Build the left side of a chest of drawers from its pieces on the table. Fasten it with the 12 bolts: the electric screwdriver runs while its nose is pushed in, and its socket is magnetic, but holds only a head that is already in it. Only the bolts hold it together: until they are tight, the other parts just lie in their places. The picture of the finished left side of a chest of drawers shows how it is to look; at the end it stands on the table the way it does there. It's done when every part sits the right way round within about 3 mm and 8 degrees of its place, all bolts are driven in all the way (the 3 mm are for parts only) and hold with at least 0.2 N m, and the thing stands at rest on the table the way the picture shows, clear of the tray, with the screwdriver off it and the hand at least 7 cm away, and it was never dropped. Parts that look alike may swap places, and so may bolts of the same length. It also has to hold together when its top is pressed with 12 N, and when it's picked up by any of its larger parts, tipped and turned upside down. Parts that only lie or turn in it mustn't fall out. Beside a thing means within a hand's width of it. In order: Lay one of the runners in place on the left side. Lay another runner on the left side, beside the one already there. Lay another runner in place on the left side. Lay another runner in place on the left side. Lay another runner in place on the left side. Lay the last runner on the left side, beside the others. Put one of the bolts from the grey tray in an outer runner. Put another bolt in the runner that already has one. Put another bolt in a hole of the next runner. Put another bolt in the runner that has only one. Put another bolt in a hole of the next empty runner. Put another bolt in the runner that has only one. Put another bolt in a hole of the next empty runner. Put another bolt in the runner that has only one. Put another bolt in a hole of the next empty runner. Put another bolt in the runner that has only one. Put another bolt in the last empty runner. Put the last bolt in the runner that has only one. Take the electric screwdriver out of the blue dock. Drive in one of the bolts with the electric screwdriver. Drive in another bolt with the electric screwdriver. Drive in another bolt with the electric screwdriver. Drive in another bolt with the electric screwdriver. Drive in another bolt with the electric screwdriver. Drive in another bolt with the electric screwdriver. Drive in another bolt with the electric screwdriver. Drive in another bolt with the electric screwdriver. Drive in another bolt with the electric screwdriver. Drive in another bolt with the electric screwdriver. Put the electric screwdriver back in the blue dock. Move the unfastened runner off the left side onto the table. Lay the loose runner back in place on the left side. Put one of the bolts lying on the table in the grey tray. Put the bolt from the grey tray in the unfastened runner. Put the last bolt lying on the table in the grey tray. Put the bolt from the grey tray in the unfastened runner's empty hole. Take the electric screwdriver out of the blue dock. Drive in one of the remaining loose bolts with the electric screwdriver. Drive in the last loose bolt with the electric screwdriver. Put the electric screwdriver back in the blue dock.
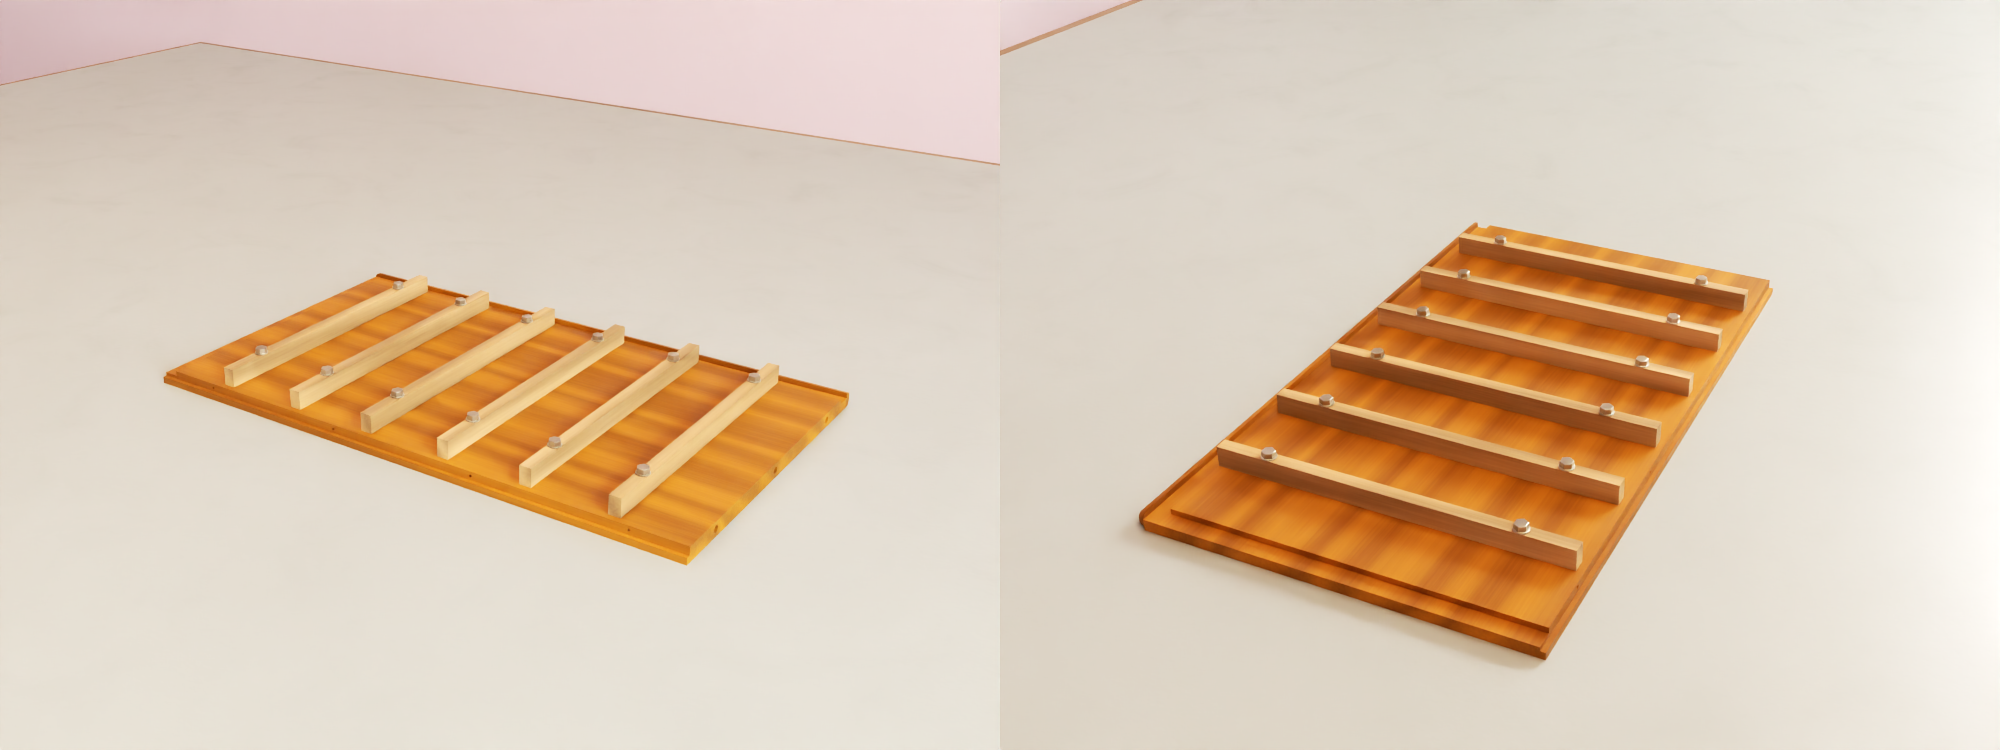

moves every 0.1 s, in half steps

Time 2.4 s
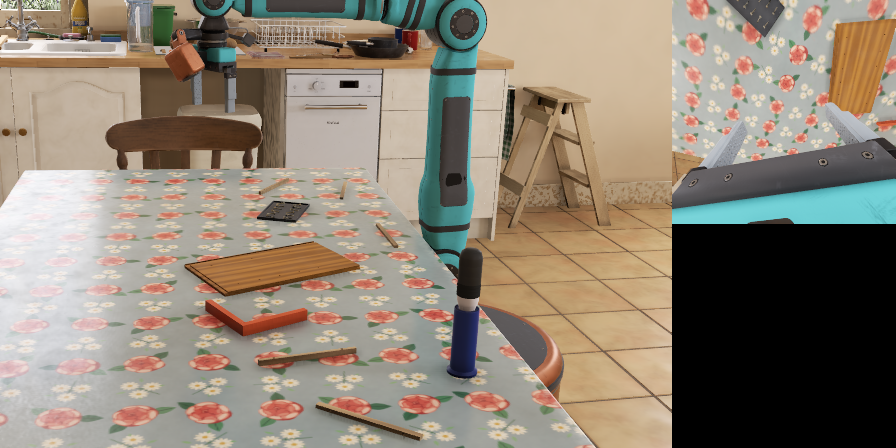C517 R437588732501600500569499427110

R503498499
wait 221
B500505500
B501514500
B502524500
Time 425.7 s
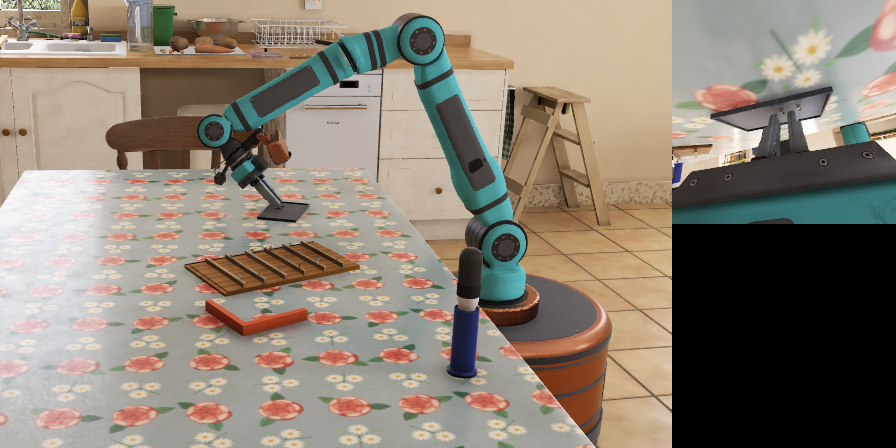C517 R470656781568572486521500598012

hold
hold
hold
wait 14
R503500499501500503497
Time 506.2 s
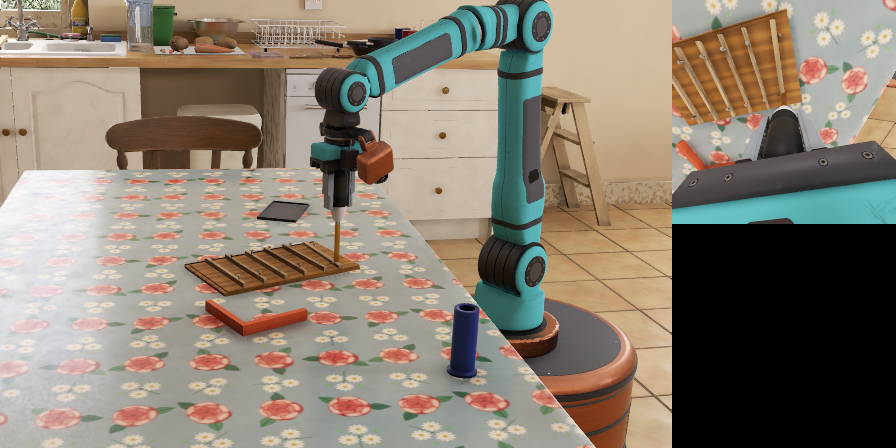C517 R506627683500600500583500556036

hold
hold
hold
hold
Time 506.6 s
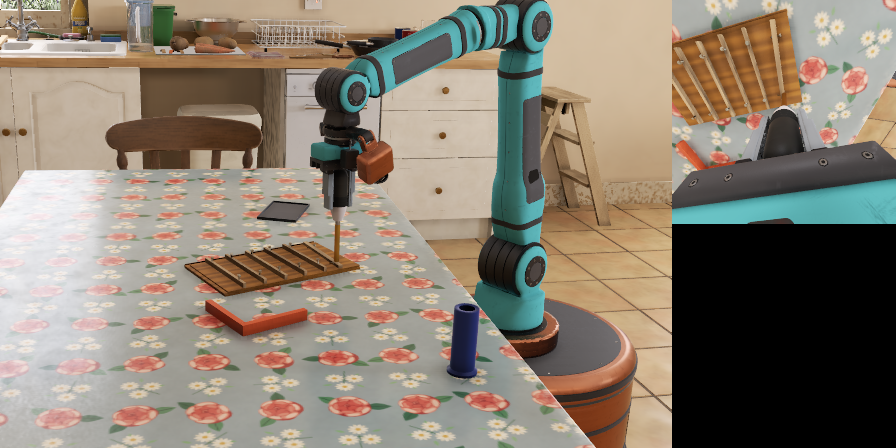C517 R506627683500600500583500556036

hold
hold
hold
hold
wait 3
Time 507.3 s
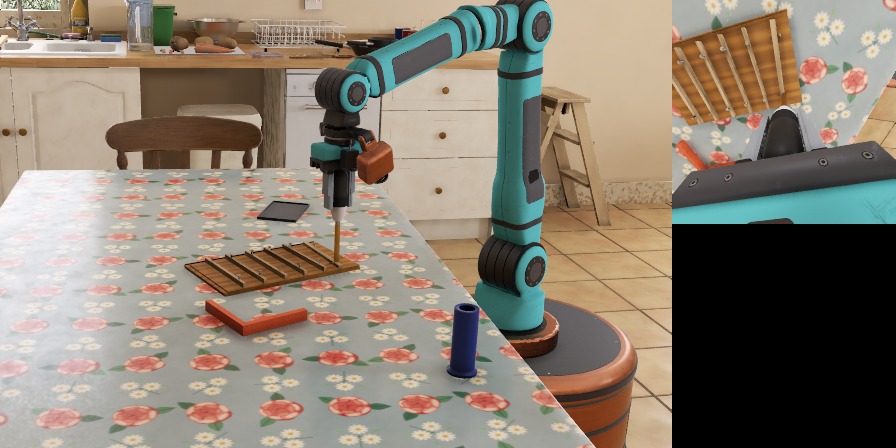C517 R506627683500600500583500556036

hold
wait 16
R502504501
R502500501
R502498501
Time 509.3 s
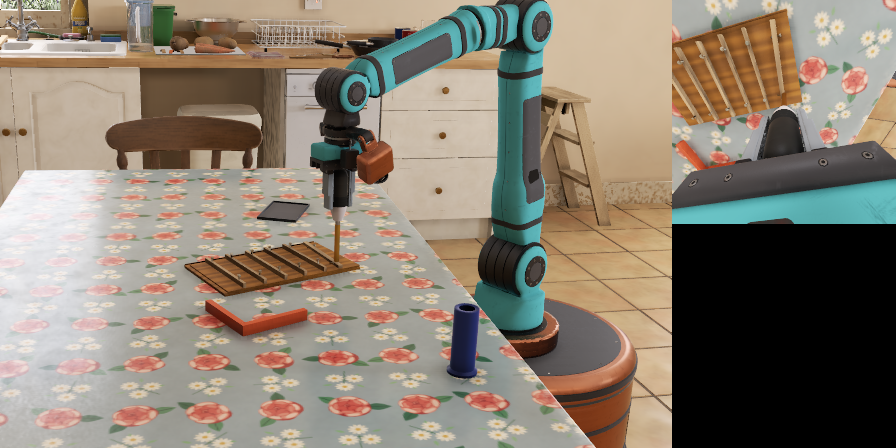C517 R506627683500600500583500556036

R502496501
R502494501
R502492501
R502492501
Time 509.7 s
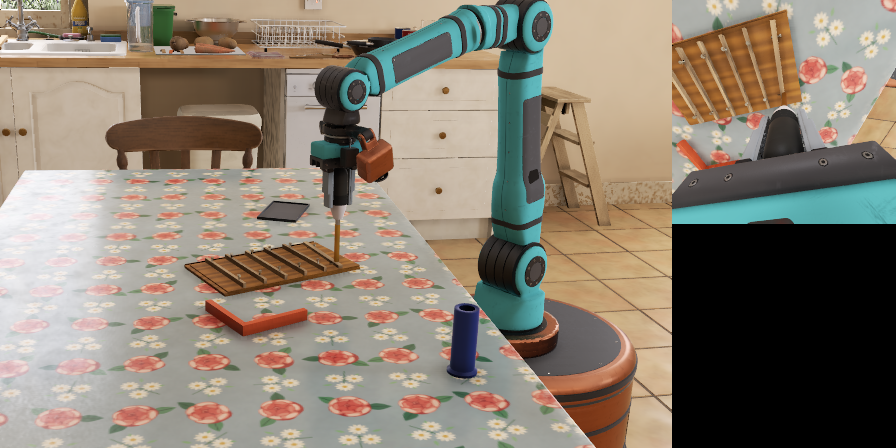C517 R506626683500600500583500556036

R502490501
R502486501
R502480501
R502476501
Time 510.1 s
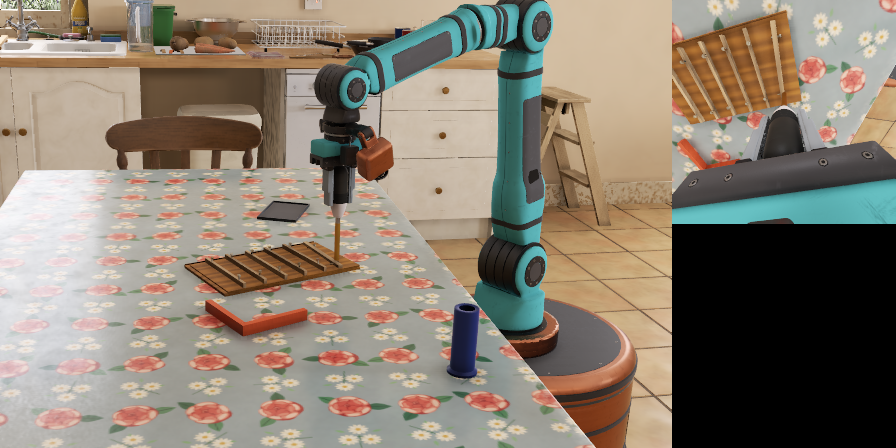C517 R506625683500600500583500556036

R502474501
R502474501
R502474501
R500478500
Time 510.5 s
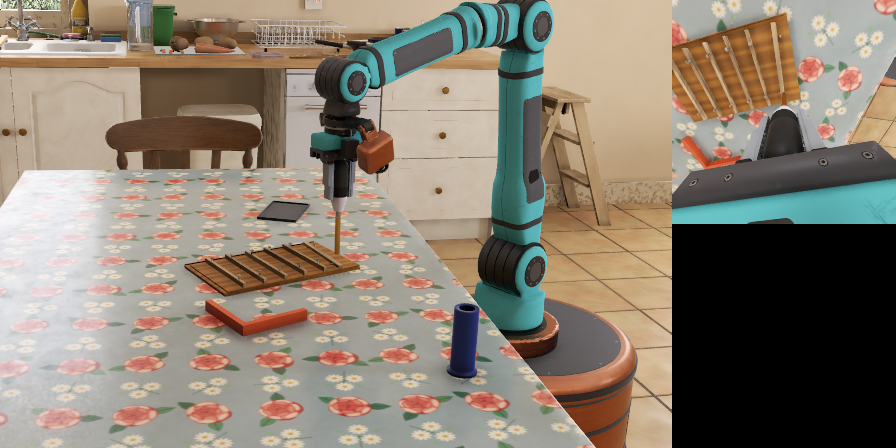C517 R506621683500600500583500556036

R500484500
hold
R501494503
hold
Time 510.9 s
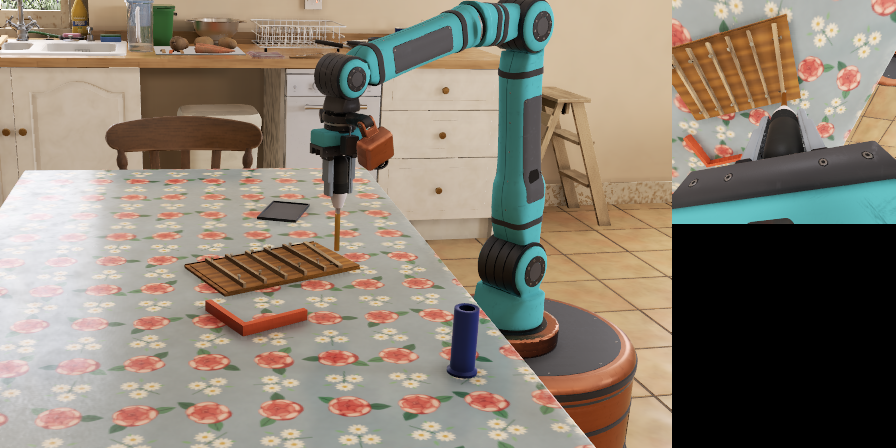C517 R506620683500600500583500556036

hold
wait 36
R487496509
R471496519
R443496537
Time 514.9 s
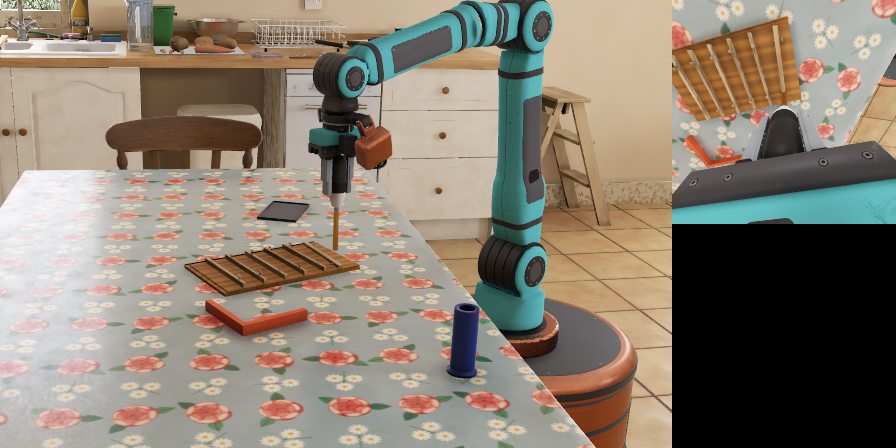C517 R504620684500600500583500556036

R421496549
R405498558
R402498560
R414498556
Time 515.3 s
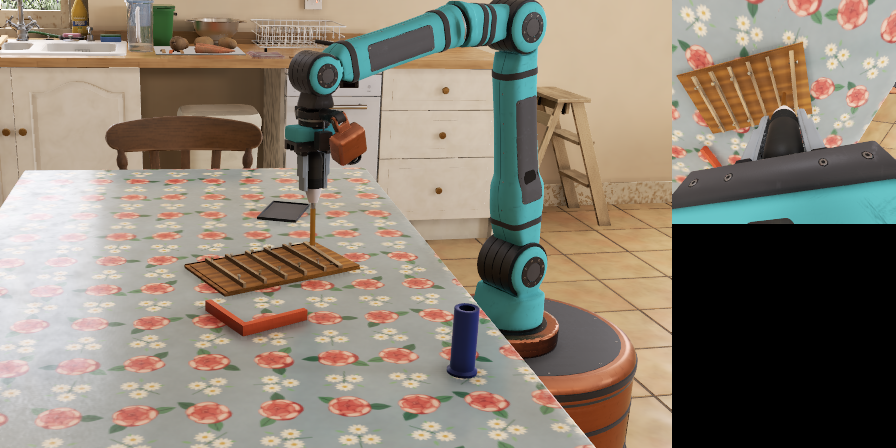C517 R491620692501600499583500556036

R432496547
R456496531
hold
hold
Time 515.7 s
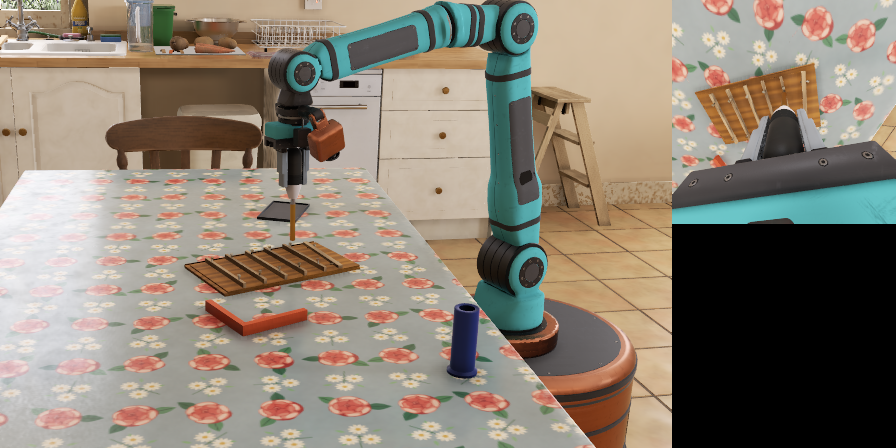C517 R482620698501600499583500556036

hold
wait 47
R501496503
R501498506
R499500509
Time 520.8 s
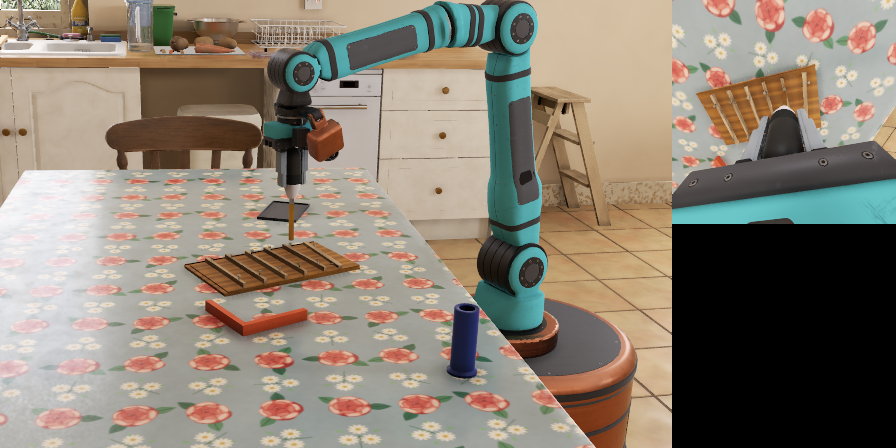C517 R482620699500600500583500556036

R500502512
R499504513
R499504509
R500502507
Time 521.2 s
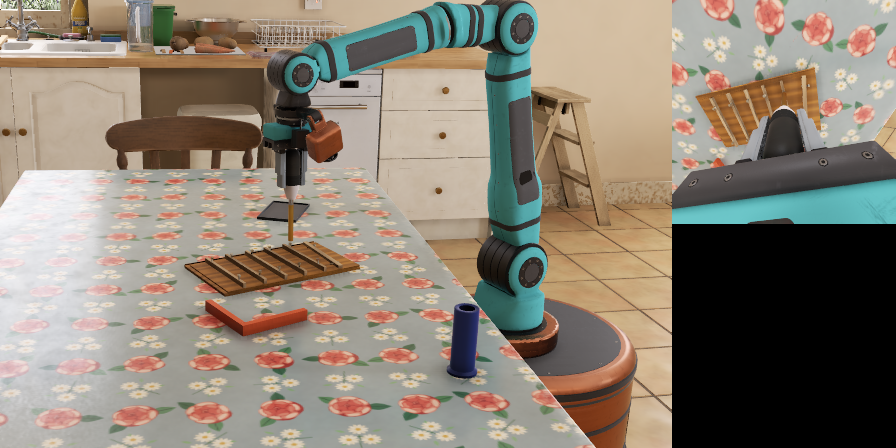C517 R481621700500600500583500556036

R501500503
hold
hold
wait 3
R502500501
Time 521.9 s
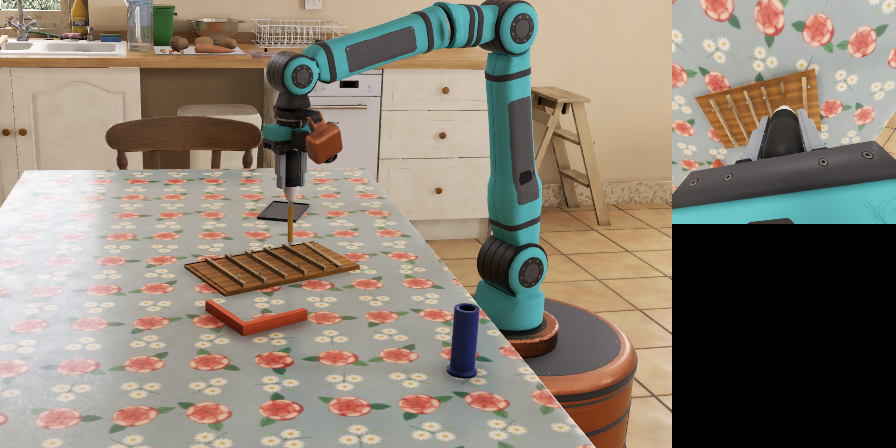C517 R481622701500600500583500556036

R502510501
R502514501
R502512501
hold
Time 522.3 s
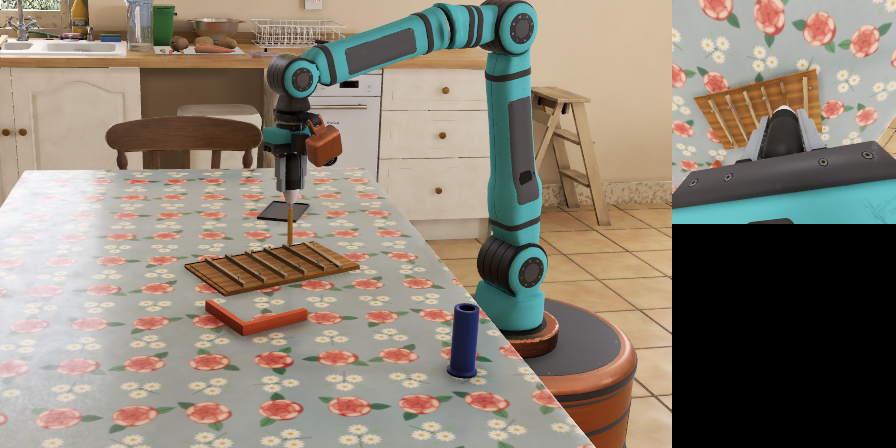C517 R481623701500600499583500556036

hold
hold
hold
hold
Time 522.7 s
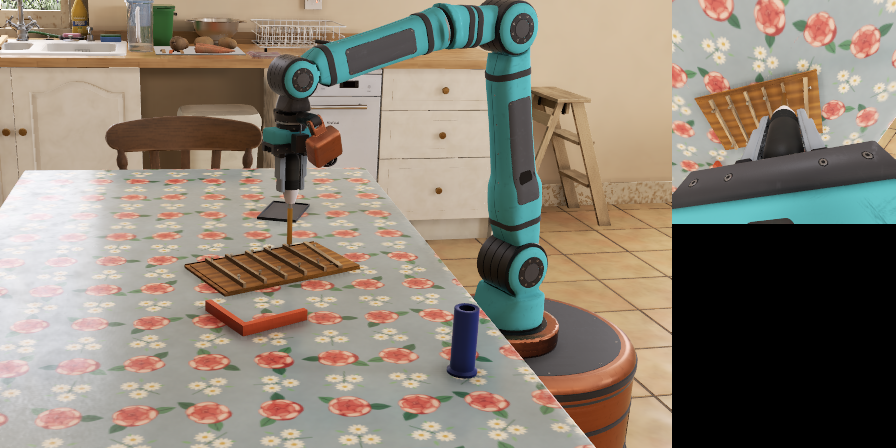C517 R481624701500600499583501556036

hold
R502504501
hold
R502506501
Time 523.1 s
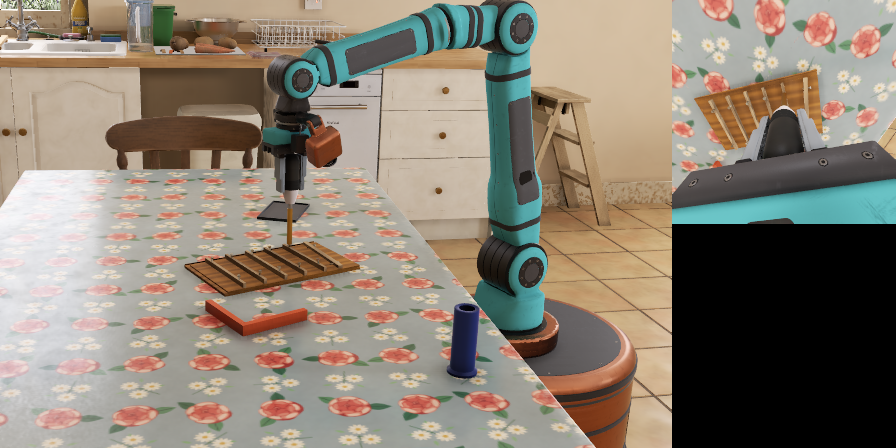C517 R481624701500600499583500556036

hold
R502506501
R502506501
hold
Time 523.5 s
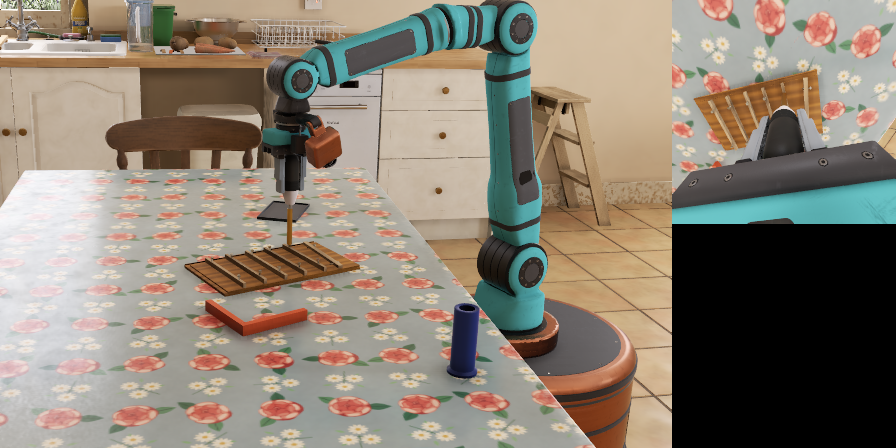C517 R481624701500600499583500556036

hold
hold
hold
hold
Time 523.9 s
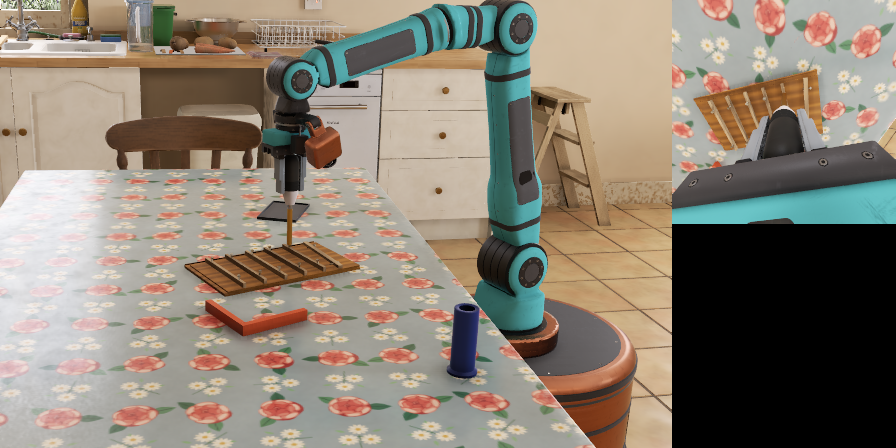C517 R481624701500600499583500556036

R502506501
hold
hold
hold
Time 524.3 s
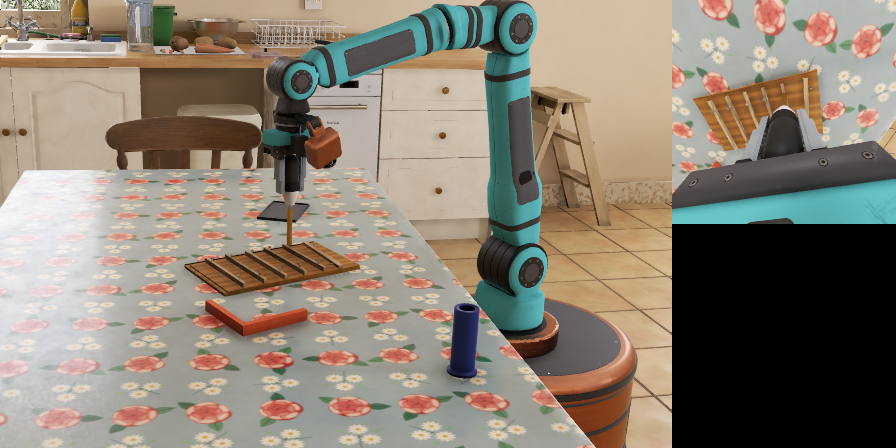C517 R481625701500600499583500556036

hold
hold
hold
hold
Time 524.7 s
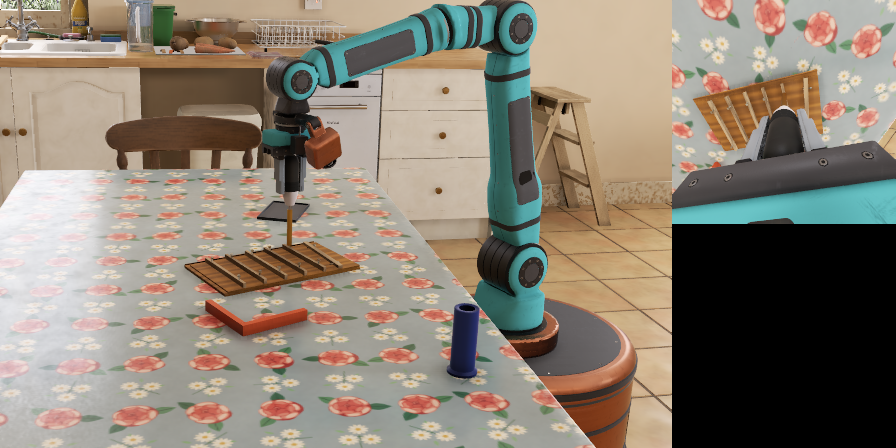C517 R481625701500600499583500556036

R502504501
hold
hold
R502504501
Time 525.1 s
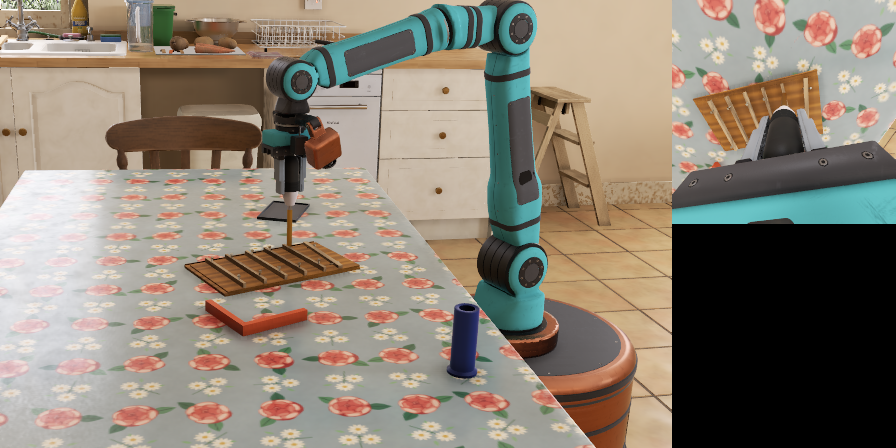C517 R481625701500600499583500556036

R502506501
hold
hold
hold
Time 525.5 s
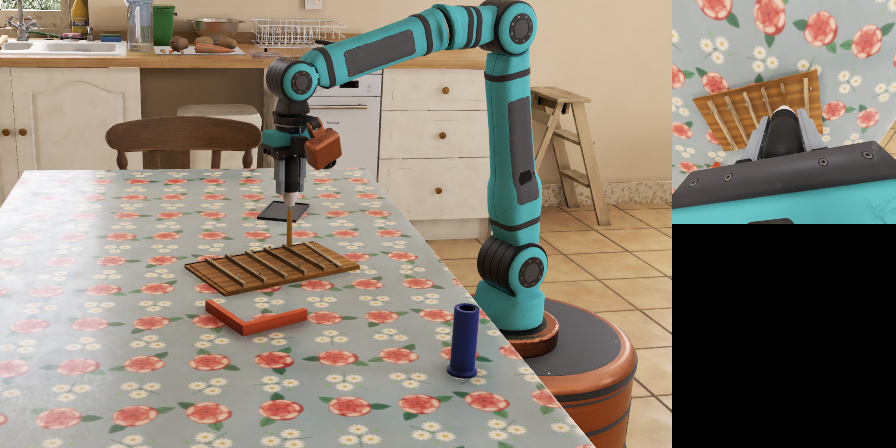C517 R481625701500600499583500556036

hold
hold
R502506501
hold
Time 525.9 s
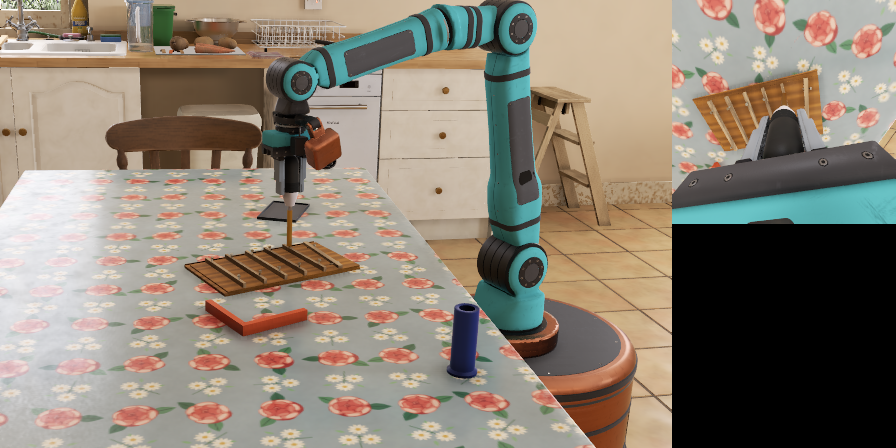C517 R481625701500600499583500556036

hold
hold
hold
hold
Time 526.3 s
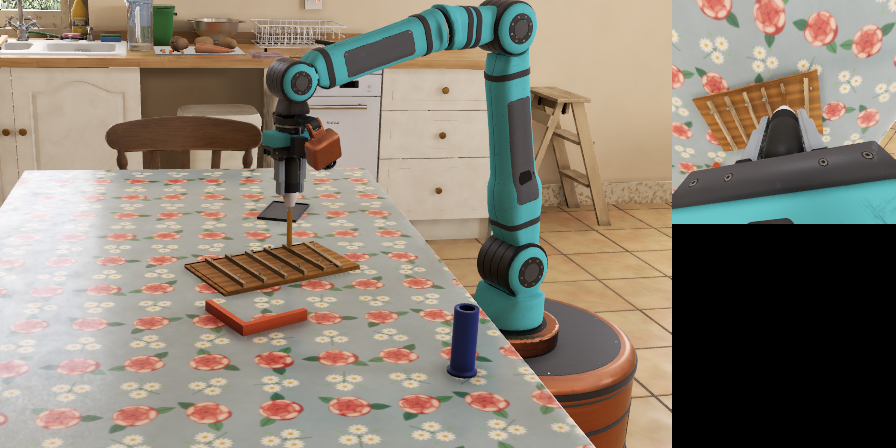C517 R481625701500600499583500556036

hold
R503504502
hold
hold
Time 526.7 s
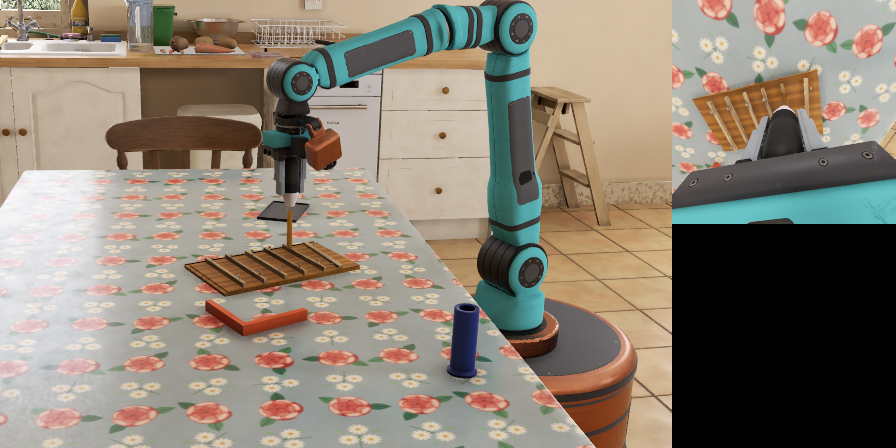C517 R481625701500600499583500556036

hold
hold
hold
R503504499
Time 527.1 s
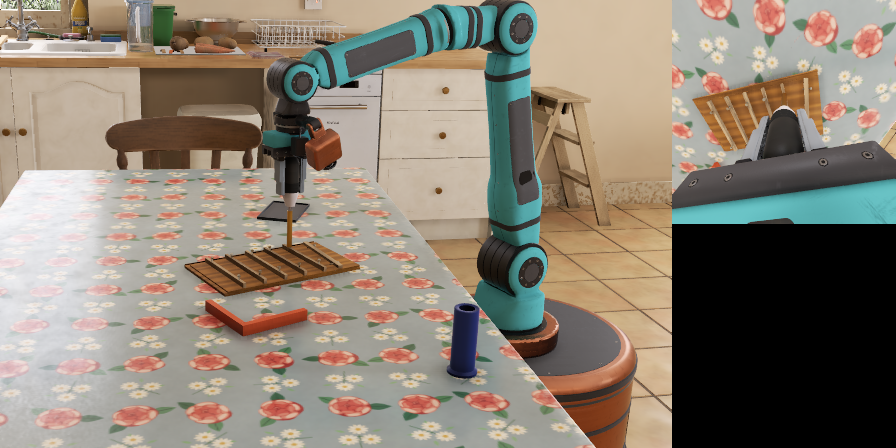C517 R481625701500600499583501556036

hold
R503506499
hold
hold
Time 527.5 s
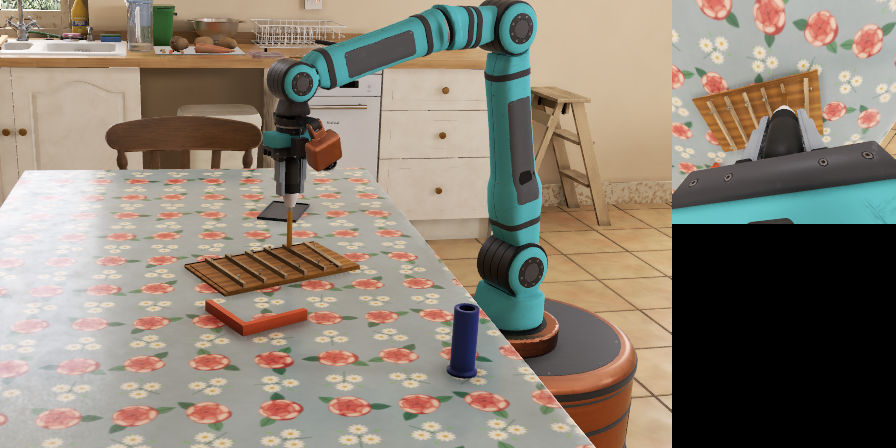C517 R481626701500600500583500556036

hold
R502506501
hold
hold
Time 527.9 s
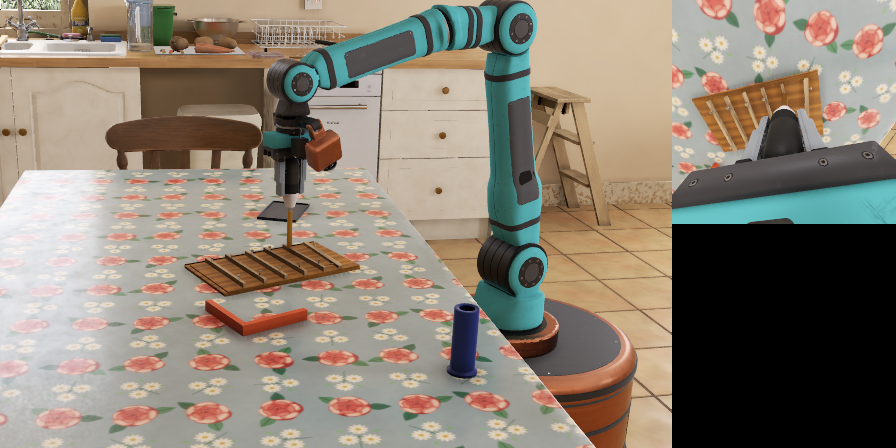C517 R481626701500600499583500556036

hold
hold
hold
hold
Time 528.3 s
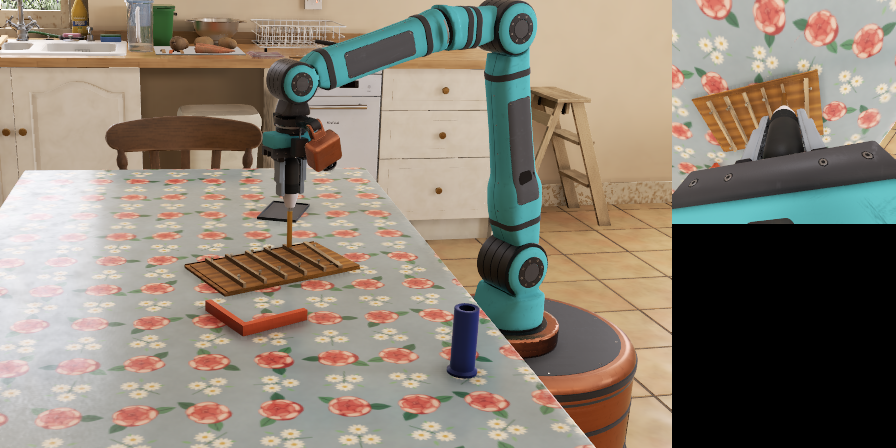C517 R481626701500600499583500556036

hold
hold
hold
hold
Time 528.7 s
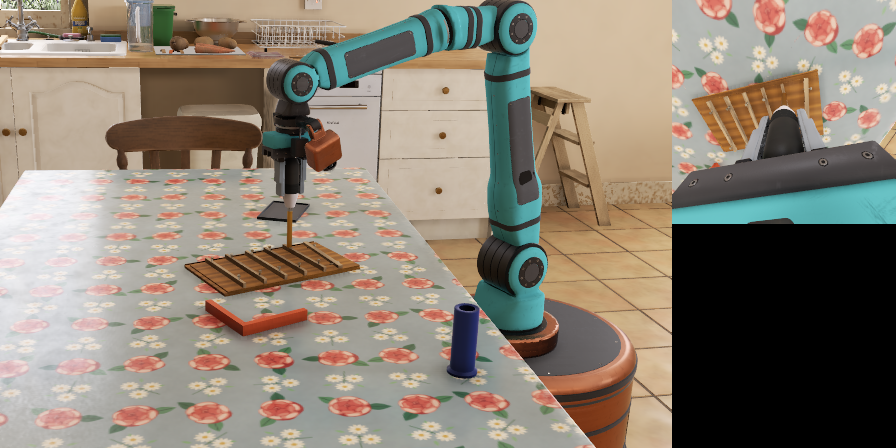C517 R481626701500600499583500556036

hold
hold
hold
hold
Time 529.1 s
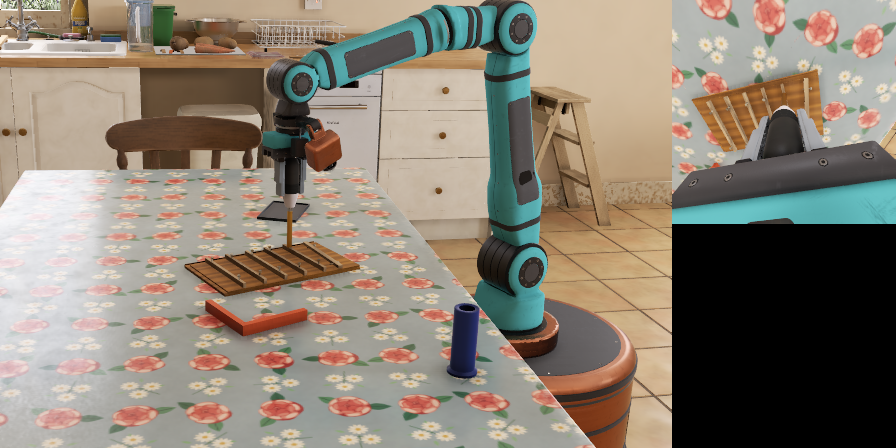C517 R481626701500600499583500556036

hold
hold
hold
hold
